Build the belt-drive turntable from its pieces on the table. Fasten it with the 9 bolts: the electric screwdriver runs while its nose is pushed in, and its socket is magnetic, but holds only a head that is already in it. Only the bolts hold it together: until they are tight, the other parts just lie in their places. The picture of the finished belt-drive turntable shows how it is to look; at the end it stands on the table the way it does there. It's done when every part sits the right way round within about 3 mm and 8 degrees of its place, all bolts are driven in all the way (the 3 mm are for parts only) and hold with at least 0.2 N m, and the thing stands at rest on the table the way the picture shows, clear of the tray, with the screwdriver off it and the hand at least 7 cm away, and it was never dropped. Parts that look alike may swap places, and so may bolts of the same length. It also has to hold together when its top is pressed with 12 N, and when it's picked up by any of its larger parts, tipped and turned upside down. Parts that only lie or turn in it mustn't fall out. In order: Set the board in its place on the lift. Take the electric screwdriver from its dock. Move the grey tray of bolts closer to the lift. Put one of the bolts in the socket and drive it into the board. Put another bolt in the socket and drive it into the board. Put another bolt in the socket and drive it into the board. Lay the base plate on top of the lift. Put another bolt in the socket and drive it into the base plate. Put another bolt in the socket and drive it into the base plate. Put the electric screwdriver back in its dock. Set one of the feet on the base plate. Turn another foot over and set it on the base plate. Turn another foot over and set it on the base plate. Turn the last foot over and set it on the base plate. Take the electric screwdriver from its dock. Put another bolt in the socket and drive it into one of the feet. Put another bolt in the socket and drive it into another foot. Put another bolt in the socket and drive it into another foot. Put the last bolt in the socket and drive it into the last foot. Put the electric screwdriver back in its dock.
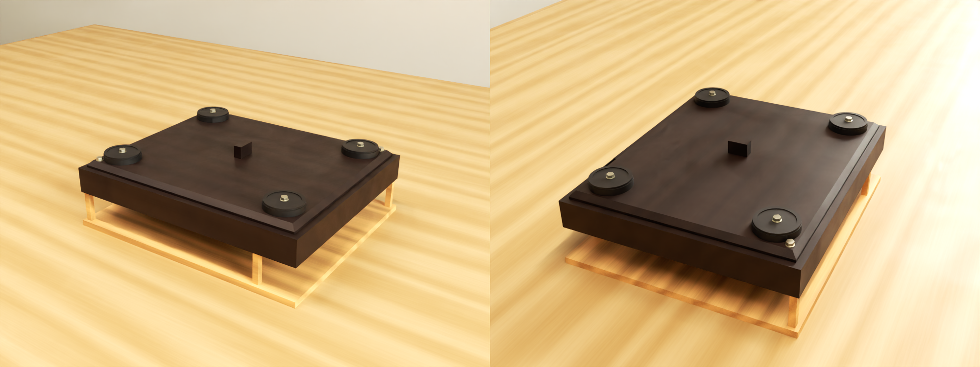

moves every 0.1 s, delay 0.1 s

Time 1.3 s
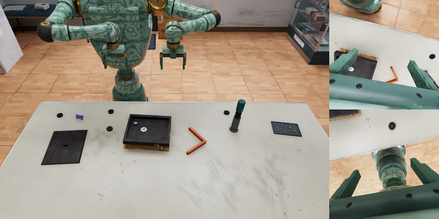C543 R428681533498600499400498501110e357621515 L506678526500600501600500499110e562628573

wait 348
R501499501501502499500
R503498502502504498500
R506496502503506497500
R508495503504509496500e499503500
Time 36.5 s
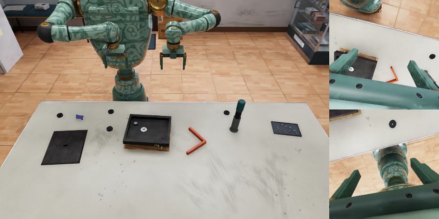C543 R429681533500600501400500505110e357621515 L506679526500600501600500499110e562628573

R510494504505511495500
R512491504507514494500 L500499501
R513489504509516493500e496508502
R514488504510518493500
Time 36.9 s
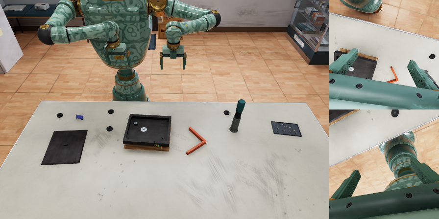C543 R434677534509599510403507524110e356624516 L506678526499600501600501499110e562629573

R516485503512521492500e495510502
R517482502515523492500
R518479501517525492500e494513504
R518476499519527491500
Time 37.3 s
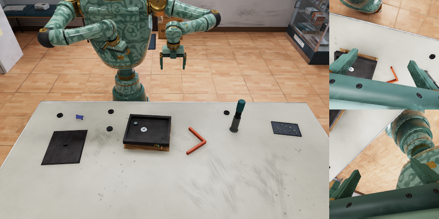C543 R441670535526594523417509556110e354629517 L506678526499600501600501499110e562629573

R517473498522528491500e491515505
R515471497526529492500
R513470501531527494500e490515506
R508475511533519496500e490509505
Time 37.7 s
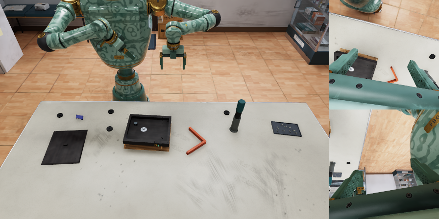C543 R448658534550578538449491586110e351635519 L506679526499600501600501499110e562628573

R503480520533512498500e490506504
R502481522534509499500e490506504
R502479518534508499500e490504504
R502476514536509500500e490504504
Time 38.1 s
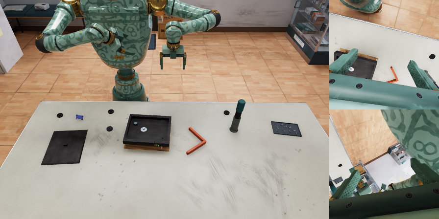C543 R450649541561551560465449579110e347638521 L506678526499600501600501499110e562628573

R503473508538510501500e489505504
R504472500540511502500e490505505
R504472492542513504500e489505505
R504473484543513505500e489504505
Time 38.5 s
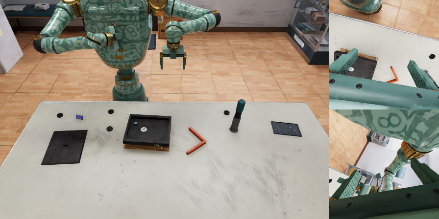C543 R452637542571514569477412542110e343639522 L506678526500600501600501499110e562628573

R504476475544513506500e489505506
R504480466545514507500e489504506
R504488460547515507500e489505506
R502496454548515508500e489505507
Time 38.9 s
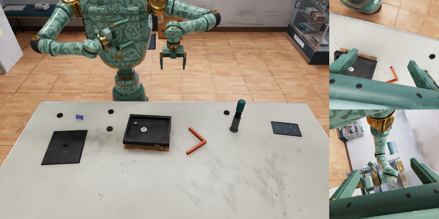C543 R453628530584481550489403480110e338641524 L506679526499600501600501499110e562628573

R499504448549514509500e489504507
R496513446550514509500e489504507
R495523444550515510500e489502506
R495529445546516512500
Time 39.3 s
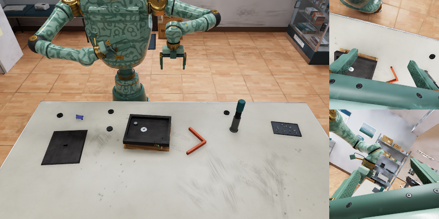C543 R452631508594469511489440420110e333642527 L506679526500600501600501499110e562628573

R495533446542517516500e493488499
R492538451539517519500
R487542458539517521500
R480545468539516522500
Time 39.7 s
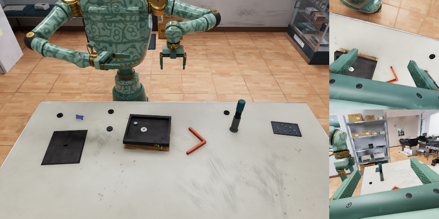C543 R449646485597497474474495404110e330638527 L506678526500600501600500499110e562628573

R474546478539516521500e494477497
R470544488538516521500e494483499
R466541499537514521500e495482499
R461534503533513521500e495481500
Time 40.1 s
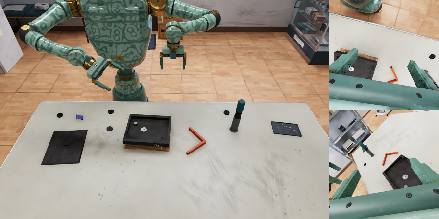C543 R437666478583544465448536422110e328629526 L506679526499600501600501499110e562628573

R458522502523510521500e494485502
R457510498513505521500e492490503
R455503496508502520500e492493504
R456498497506500519500e492494505
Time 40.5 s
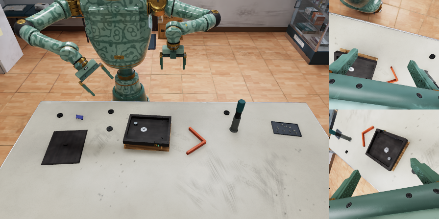C543 R419674478560575474428538443110e324623527 L506679526499600501600501499110e562628573

R456494499506499518500e493494504
R457493501506498517500e493495504
R458492503505497516500e493496505
R460490504505497514500e493495505
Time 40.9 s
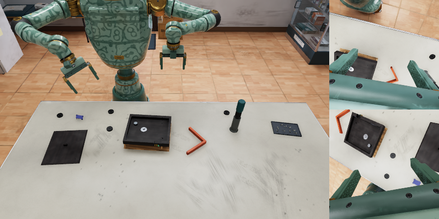C543 R400671478540590482421524444110e320621530 L506678526499600501600501499110e562628573

R461489505505496513500e494496504
R464488505504495512500e495497504
R466487504503495512500e495496504
R468487504503496511500e496496503
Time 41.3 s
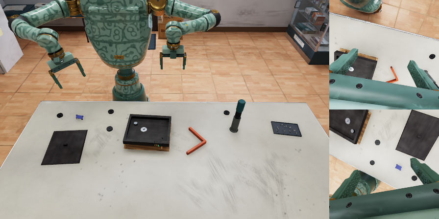C543 R383667481523597491421513441110e317619532 L506678526500600501600500499110e562628573

R470487504503496510500e496497503
R473488503502495508500
R475489503502495507500e496497503
R477489503502496507500
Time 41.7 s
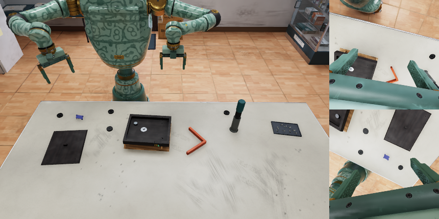C543 R371661482511599496424505436110e314617534 L506678526500600501600501499110e562628573

R481491502501497506500e498500502
R484492501501497505500
R486494502501497504500e498500501
R489494501500498503500
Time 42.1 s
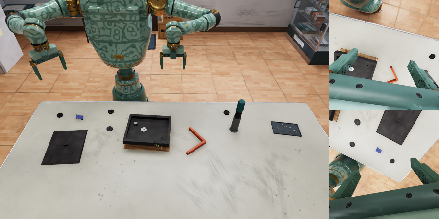C543 R362657483503600498427501432110e313617535 L506678526500600501600500499110e562628573

R492495501500498503500
R495496501
R498499501
R499500500
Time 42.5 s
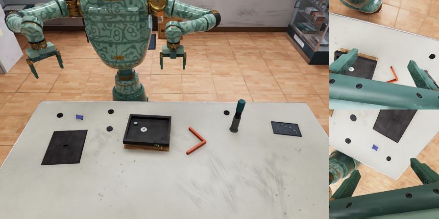C543 R359656484500600498428498430110e312616536 L506678526499600501600501499110e562628573

hold
hold
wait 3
L499500499
L499500497498500501500
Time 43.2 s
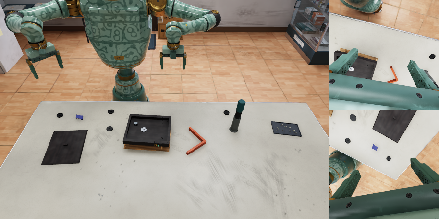C543 R359656484500600498428498430110e312616536 L506678526500600501600500499110e562629573

L498499493497500501500
L496499488495501502500
L494498482492501503500e499499498
Re501503499 L494497478490502503500
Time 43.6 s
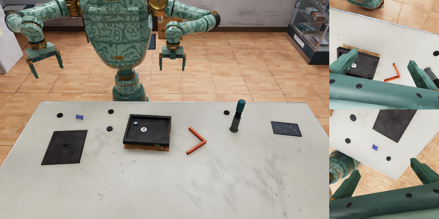C543 R359656484500600498428498430110e312616536 L505679522497600495600503498110e561630572

L493496473488503504500e499500496
L491494468486504504500
L490490462482504504500e498500495
L489487458480506504500
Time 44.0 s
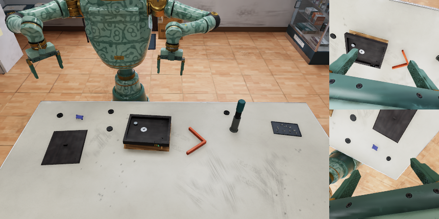C543 R359656484500600498428498430110e312617536 L501676509491597477599507492110e561630570

L489481454477508504500e498500495
L488476451474509503500
L486470449471511501500e498500493
L485464450469513499500
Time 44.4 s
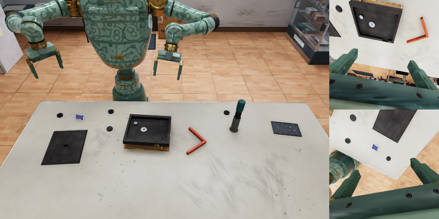C543 R359656484500600498428498430110e312617536 L496668489482583447597507477110e559631567

L484455451466515497500e497500493
L481449456464517495500e497499492
L479443462461518492500e497499491
L476440469460519489500
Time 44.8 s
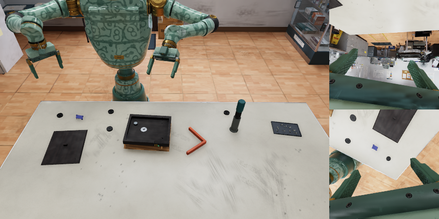C543 R359656484500600498428498430110e312616536 L488649469469550419589484457110e558631563

L471437478458521485500e495500490
L468438490456521482500
L464442501455522479500e495498489
L461452511455522476500
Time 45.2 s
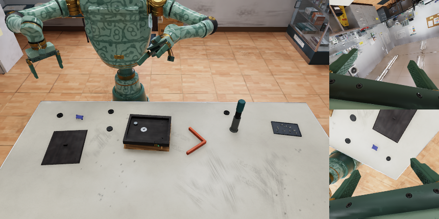C543 R359656484500600498428498430110e312616536 L475623461449506414564437457110e555632558

L459461520455522474500
L458473528455522472500
L459486534455523469500
L462502536457523468500e493496486
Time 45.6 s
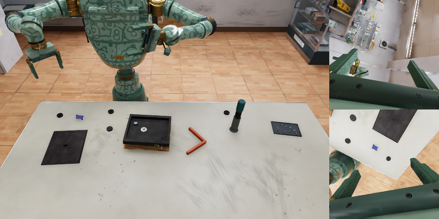C543 R359656484500600498428498430110e312616536 L458609470421483441522402499110e553630552

L468516535459523468500
L475529532461523466500e492497487
L484537528464523465500
L494545522468522465500e492492487
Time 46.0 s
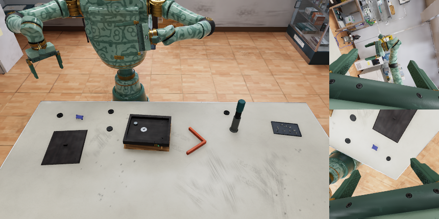C543 R359656483500600498428498430110e312616536 L446617484403503478485419556110e550628547

L504548515471522466500
L512549509474521466500e492493488
L521546504478519466500e492493489
L527542499482518467500e492491489
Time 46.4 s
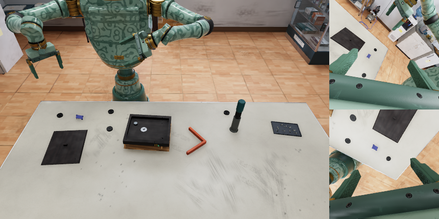C543 R359656484500600498428498430110e312617536 L448638489412547498477461589110e547625542

L532535496485516468500e492490489
L535529493488514469500e492490490
L537523491491512471500e492490491
L537517491493510473500e493491492
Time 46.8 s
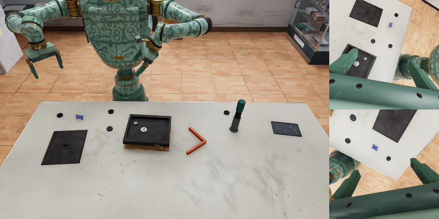C543 R359656484500600498428498430110e312617536 L462652487442581501489490599110e544622538

L535511492495508475500e493492492
L532506493497506478500e494492493
L529502493498504481500e494492494
L526500494499502483500e495493495
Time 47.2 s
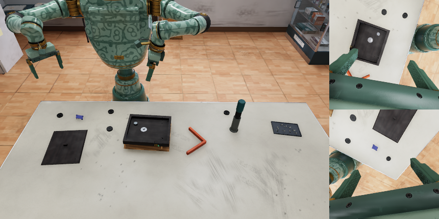C543 R359656484500600498428498430110e312617536 L477657483473596500499499600110e541618535

L522498496499502486500
L518497497499502488500e496495497
L515496497500501490500
L511498499500500493500e497498497
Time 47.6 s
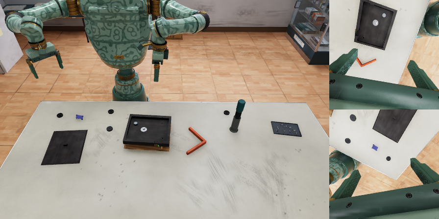C543 R359656484500600498428498430110e312616536 L486656481492600499502501600110e539616533

L508498499500500495500
L505498499500500497500
hold
hold
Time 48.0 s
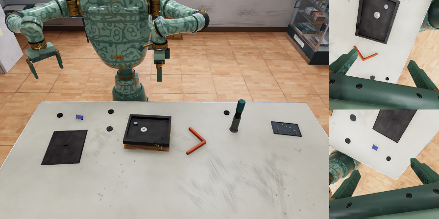C543 R359656483500600498428498430110e312616536 L489656480499600500502500600110e538614532

hold
hold
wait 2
R500501501 L500501501
R500506500 L500506500
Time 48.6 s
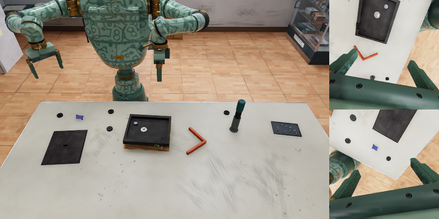C543 R359656484500600498428498430110e312616536 L489655480499600499502501600110e538614532

R500514500501500500500e498504499 L500514500
R500521500 L500521500e503512498
R500526500 L500527500e504514497
R500529499e495520497 L500528500e504521496
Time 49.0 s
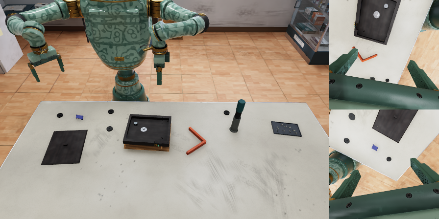C543 R359662484500600499428499430110e312620536 L489662480499600500502500600110e539618532

R500531500e494521496 L500531501e504527495
R500530501e494525495 L500531500500500500500e505527494
R500530501e493526495 L500531500e505527494
R500526500e493523494 L500527501e506525494
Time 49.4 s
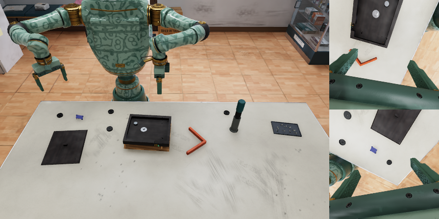C543 R359676483499600499428499430110e310630535 L489675480499600500502500600110e540629531

R500521501e494519494 L501520501e506520495
R500515502e494513495 L501514501e506513495
R500507502 L500507501
R500501501 L500501502
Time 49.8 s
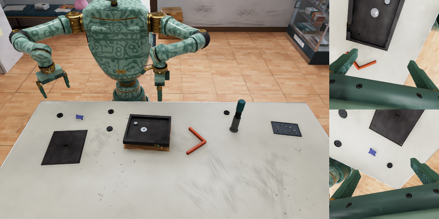C543 R359686483500600499428499430110e308638533 L489685480499600500502500600110e542638530

R500499501499500500500
hold
hold
R500500500
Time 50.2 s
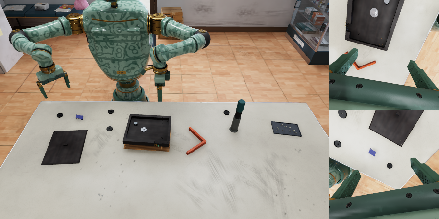C543 R359686484500600498428498430110e308639534 L489685480499600500502500600110e542638530

hold
R500499501
R500499501 L500499500
R500499500 L499499500
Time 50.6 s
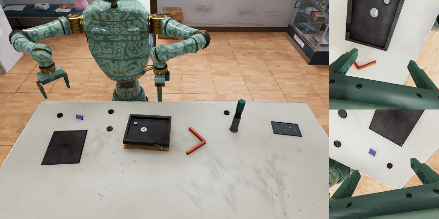C543 R359686484500600498428498430110e308639534 L489685480499600500502500600110e542638530

R500499500e499505497 Le501506498
Re498509496 L500499501499500500500e502510497
Re498509496 Le502511496
Re499507496 Le501509496
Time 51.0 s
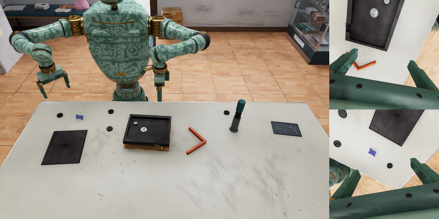C543 R359686484500600498428499430110e308641533 L489686480499600499502501600110e543640529

Re499508496 Le501510495
Le500510495
Re499508496 L500500500
R500500500 L500500500
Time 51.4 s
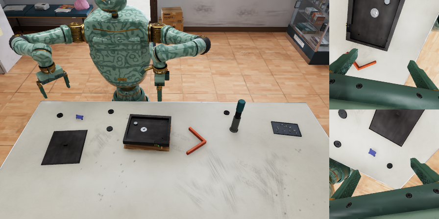C543 R359686484500600498428498430110e307644531 L489685480499600499502501600110e543645527

R500501501 L500501501
R500500501e500504498 Le500503498
hold
hold
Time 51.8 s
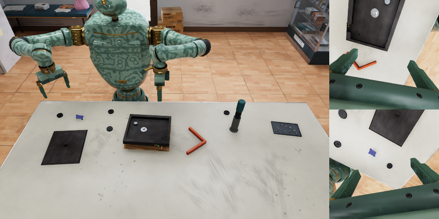C543 R359686484500600498428498430110e307646530 L489685481499600499502501600110e543647526

hold
hold
R500500501
hold
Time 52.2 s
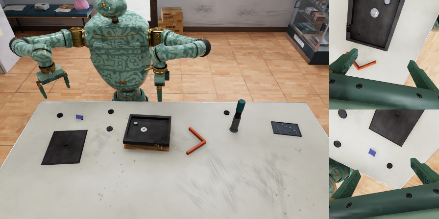C543 R359686484500600498428498430110e307646530 L489685480499600499502501600110e544647526

hold
hold
hold
hold
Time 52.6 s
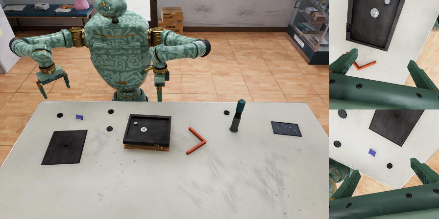C543 R359686484500600498428498430110e307646530 L489685480499600499502501600110e544647526

hold
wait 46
B500496500
B500485500
B500471500
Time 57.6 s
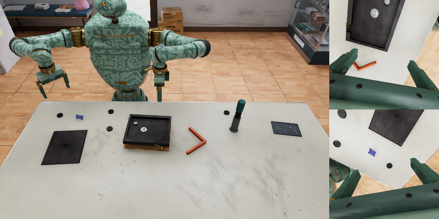C543 R358686484499600498428498430110e306647530 L489686480498600499502501600110e543647526

B500461500
B500457500
B500461500
B500469500
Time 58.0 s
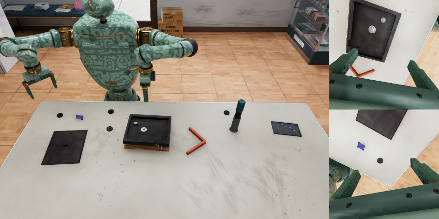C543 R341686484500600498428499430110e291647531 L471685480499600499502501600110e528647526

B500484500
hold
hold
hold
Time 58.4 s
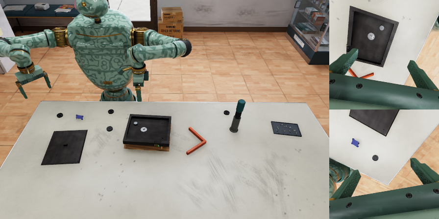C543 R335686484500600498428499430110e282647531 L465686481499600499502501600110e519647526

hold
hold
hold
hold
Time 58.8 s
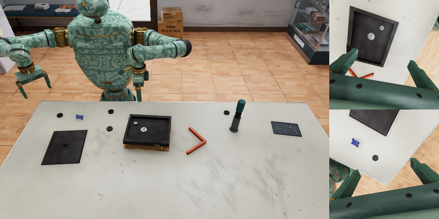C543 R335686484500600498428499430110e282647531 L465686480499600499502501600110e519647526

hold
hold
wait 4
L499500501
L494502502500498500500
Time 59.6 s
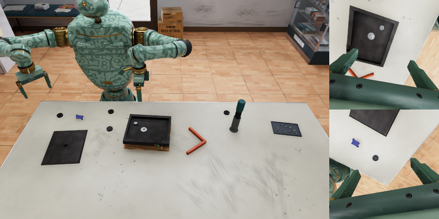C543 R335686484500600498428499430110e283647531 L465686480499600499502501600110e519647526

L487505504500496500491
L477510507501494501500
L468515509501492501481
L461518510501489501500
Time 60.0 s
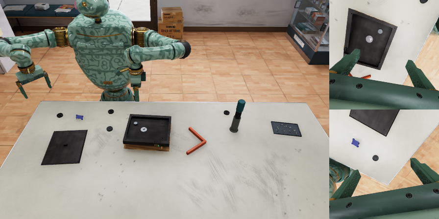C543 R335686484500600498428498430110e283647531 L459688482498600500496500600101e517649524

L457520511501488502491
L456521512502488502500
L456521512502488502491
L455521511502488502500
